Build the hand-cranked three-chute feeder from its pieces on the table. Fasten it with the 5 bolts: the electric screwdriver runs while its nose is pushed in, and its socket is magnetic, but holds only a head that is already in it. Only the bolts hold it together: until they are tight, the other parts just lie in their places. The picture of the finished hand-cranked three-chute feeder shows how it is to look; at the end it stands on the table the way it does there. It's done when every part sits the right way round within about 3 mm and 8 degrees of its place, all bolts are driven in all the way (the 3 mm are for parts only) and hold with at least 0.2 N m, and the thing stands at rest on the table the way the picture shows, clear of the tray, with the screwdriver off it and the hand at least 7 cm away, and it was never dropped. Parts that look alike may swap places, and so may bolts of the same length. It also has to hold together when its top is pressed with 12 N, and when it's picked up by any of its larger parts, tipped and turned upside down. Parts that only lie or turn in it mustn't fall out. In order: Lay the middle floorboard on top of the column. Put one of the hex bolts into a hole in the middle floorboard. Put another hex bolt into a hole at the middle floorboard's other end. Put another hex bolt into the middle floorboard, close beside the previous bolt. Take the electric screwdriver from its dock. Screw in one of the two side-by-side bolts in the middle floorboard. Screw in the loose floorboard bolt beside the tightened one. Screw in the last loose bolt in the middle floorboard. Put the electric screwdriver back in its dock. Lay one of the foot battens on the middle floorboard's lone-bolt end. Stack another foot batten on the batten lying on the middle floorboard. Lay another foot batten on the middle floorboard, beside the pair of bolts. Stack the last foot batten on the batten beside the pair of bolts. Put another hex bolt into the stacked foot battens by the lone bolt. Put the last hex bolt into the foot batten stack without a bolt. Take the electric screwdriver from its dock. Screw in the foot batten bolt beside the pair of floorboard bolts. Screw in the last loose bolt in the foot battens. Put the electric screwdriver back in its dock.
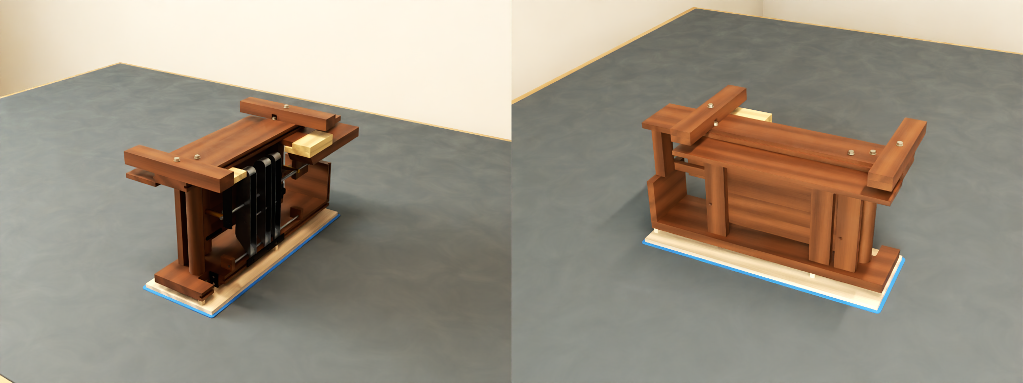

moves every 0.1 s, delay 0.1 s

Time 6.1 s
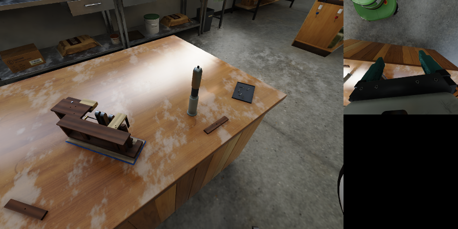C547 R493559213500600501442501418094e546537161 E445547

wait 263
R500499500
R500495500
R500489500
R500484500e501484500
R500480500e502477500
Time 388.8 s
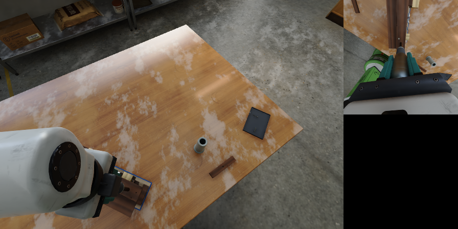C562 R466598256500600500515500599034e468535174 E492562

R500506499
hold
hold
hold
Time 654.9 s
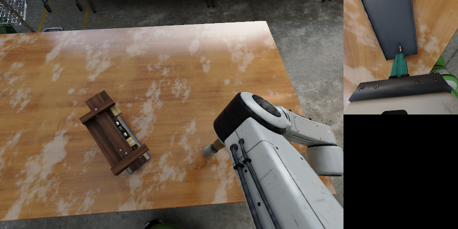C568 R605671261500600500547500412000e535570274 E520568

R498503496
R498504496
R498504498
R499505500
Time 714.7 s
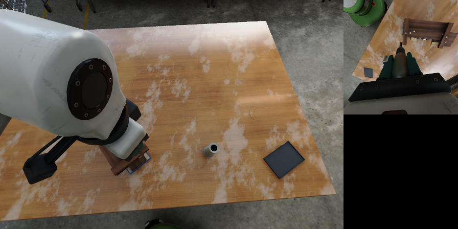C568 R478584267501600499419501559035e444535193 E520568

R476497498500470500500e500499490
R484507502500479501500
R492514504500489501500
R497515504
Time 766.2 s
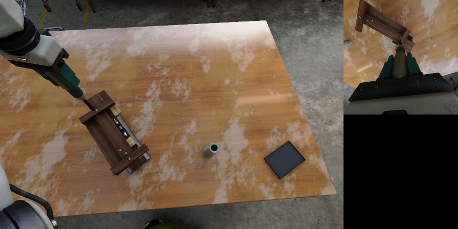C568 R434587306501600501402501520035e455550229 E520568

R520499494500513500500e495497488
R521499493501514499500e495495488
R521499493500514499500e494494488
R521499494500514500500e494493490
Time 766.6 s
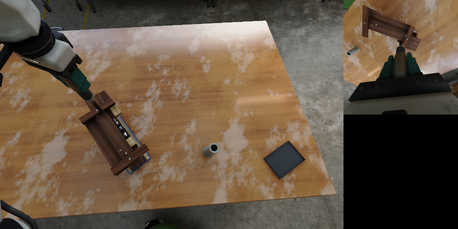C568 R441587304500600501407500536035e452549224 E520568

R521499494500514500500e495492491
R521498495500515499500e495489492
R523500494500516499500e494487492
R525501493500518500500e494486491
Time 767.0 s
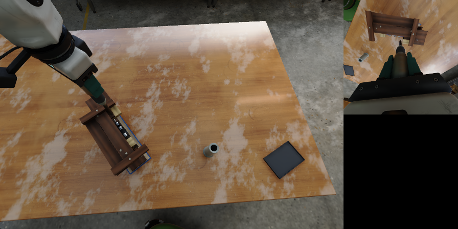C568 R451587302501600501418500557035e450546221 E520568

R527500491500519500500e496490492
R527501490500519499500
R526503492500518499500
R524503493500517500500
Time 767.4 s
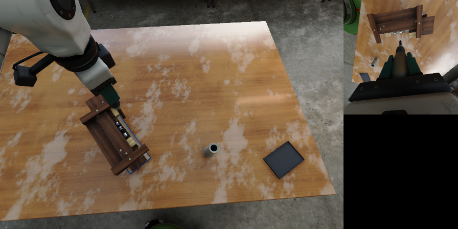C568 R462588298502600501436500577035e448543217 E520568

R522502494500516500500
R521502494500515499500e500501499
R520503494500514499500
R520503494500513500500
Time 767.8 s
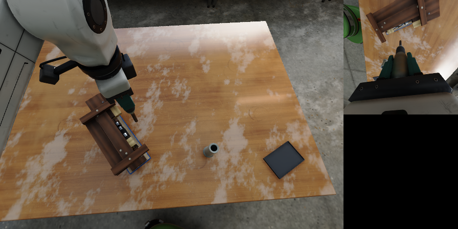C568 R472590296502600501457500590035e449545217 E520568

R520503495500513500500
R520503495500514500500
R520504494500514499500
R520504494500514499500
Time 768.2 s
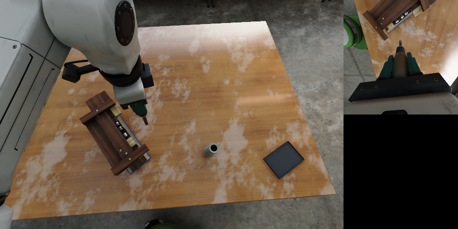C568 R481592293502600500475500597035e449546217 E520568

R520503494500514500500e500501502
R520503494500514500500
R520502494500513500500
R520502494500513499500
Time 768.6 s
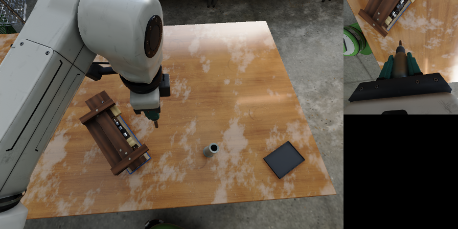C568 R488593291503600500494500600035e450547219 E520568

R520503494500514499500
R520503494500514499500
R520503494500514500500
R520503493500514500500e502499506
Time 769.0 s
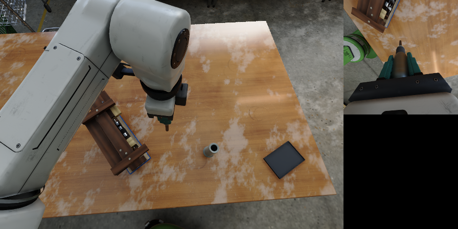C568 R497595289504600499514500599035e451548221 E520568

R520503494500514500500
R520503494500514499500
R521504494500513499500
R521503494500513500500
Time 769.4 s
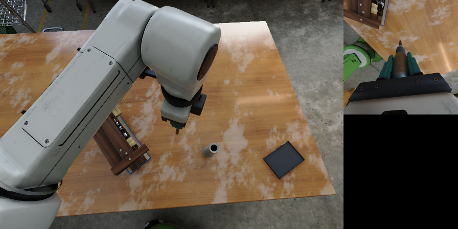C568 R506597286504600499536500593035e452549224 E520568

R520502495500514500500
R519502495500514500500
R519503494500514500500
R519504493500514500500
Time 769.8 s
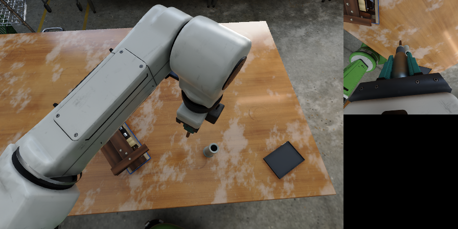C568 R514599284504600498552500585035e454550228 E520568

R520504493500514499500
R520503494500513499500
R520503494500513500500
R519503494500514500500e506498514
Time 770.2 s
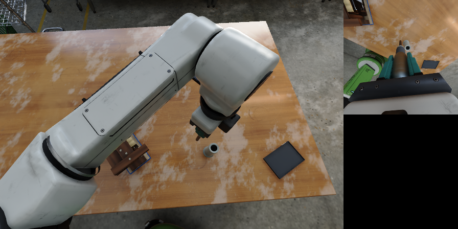C568 R522601281504600498569499573035e456552232 E520568

R519503494500514500500
R519502495500514500500
R519503495499514499500
R518503494499513499500
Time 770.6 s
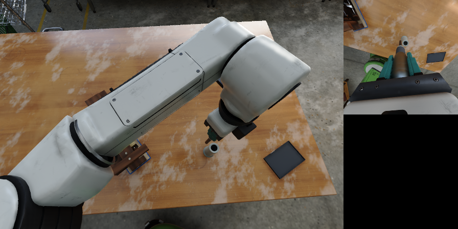C568 R532602279503600497584499555035e459551238 E520568

R515503494500511500500
R513505496500509500500
R510510498500506500500
R507515499500504500500
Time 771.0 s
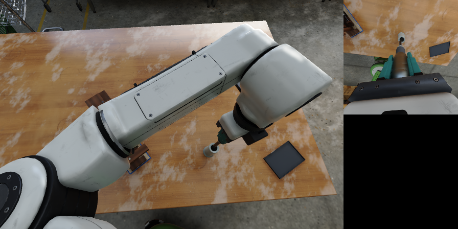C568 R538605276503600496592499540035e463552243 E520568

R503514499
R501510499
R499505500
hold
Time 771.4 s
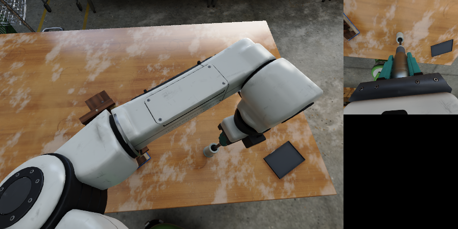C568 R540610276502600496593499537035e464555243 E520568

R500499500
hold
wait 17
R500502500
R499507500
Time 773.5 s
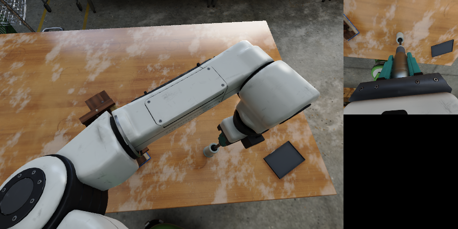C568 R540611276502600496593499537035e464555243 E520568

R499513500
R499517500
R500522500
R500526500
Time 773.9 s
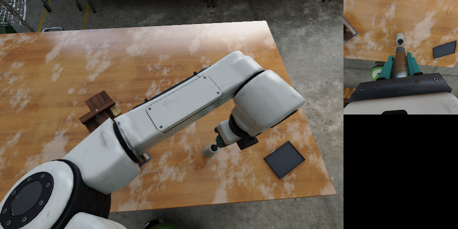C568 R540618276502600496593499537035e465558242 E520568

R501529500
R501528499
R500524500
R500518500
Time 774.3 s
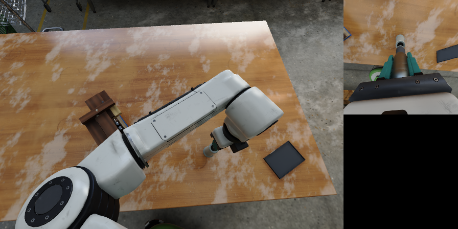C568 R540631276502600495593499537035e466564240 E520568

R500513500
R500508500
R500505500
R500502500
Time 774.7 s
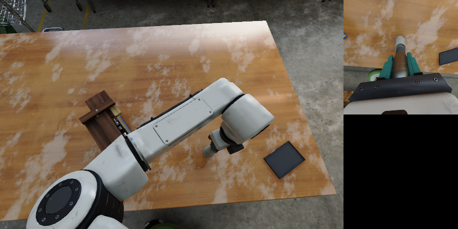C568 R540636276502600496593499537035e467567239 E520568

R500500499
R500499499
hold
hold
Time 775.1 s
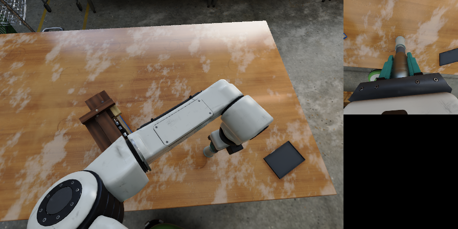C568 R540637276502600496593499537035e467567238 E520568

hold
hold
hold
R500499500499500500515
R500500500
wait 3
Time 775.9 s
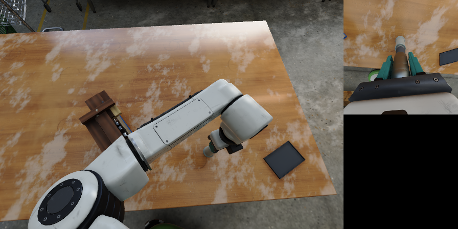C568 R540637276502600495593500537046e468567238 E520568

R500495499
R500487499
R500473499
R501459500
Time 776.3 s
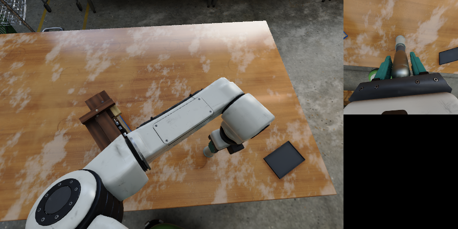C568 R540635276502600495593500537050e467566239 E520568

R501450500
R500447499
R500455499
R500469499
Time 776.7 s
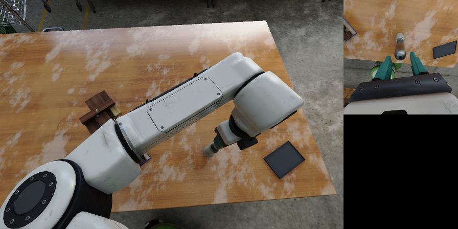C568 R540618276502600496593499537050e465557242 E520568

R500483500500500500500
hold
hold
hold
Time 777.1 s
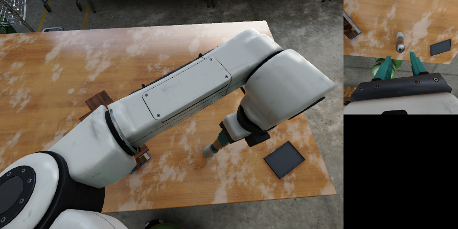C568 R540606276502600496593499537050e464553244 E520568

hold
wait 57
R503499500
R509499501
R520499502
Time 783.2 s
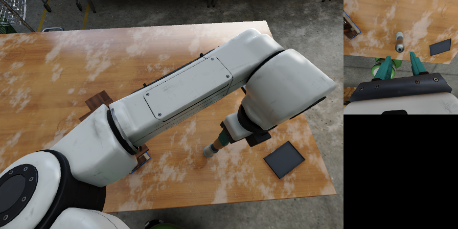C568 R541606276502600496593499537050e464553244 E520568

R532497503501500500500
R541496504
R547495504501500501500e538498538
R550495504502500501500
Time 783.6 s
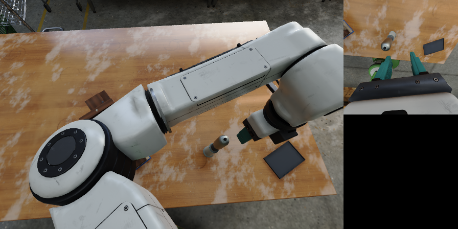C568 R555605278502600496593499537050e473554254 E520568

R551495504
R550496504501500500500
R550496504501500500500
R547496504502500500500
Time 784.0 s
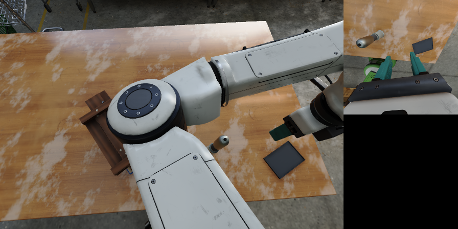C568 R574604279501600498593500537050e492554269 E520568

R542497503
R531497502501500500500
R520498501
R510498501
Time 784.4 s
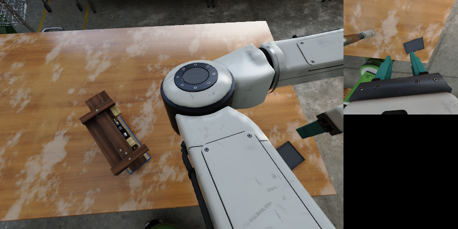C568 R593602281500600499593500537050e510553277 E520568

R504499501
hold
hold
hold
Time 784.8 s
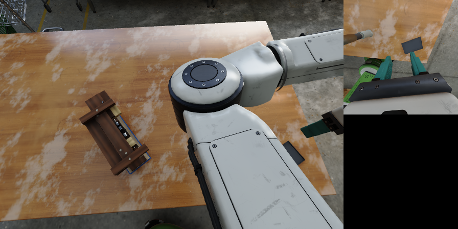C568 R594602281500600499593500537050e512553278 E520568

hold
hold
hold
hold
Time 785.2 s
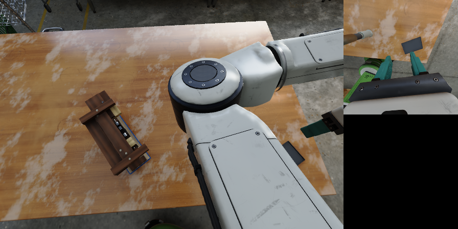C568 R594602281501600499593500537050e512553278 E520568

hold
hold
hold
hold
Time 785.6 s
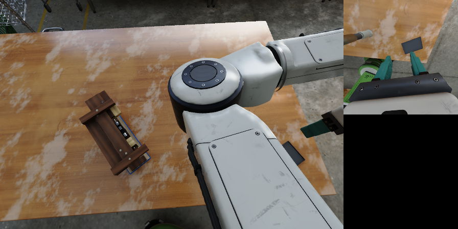C568 R594602281501600499593500537050e512553278 E520568

done
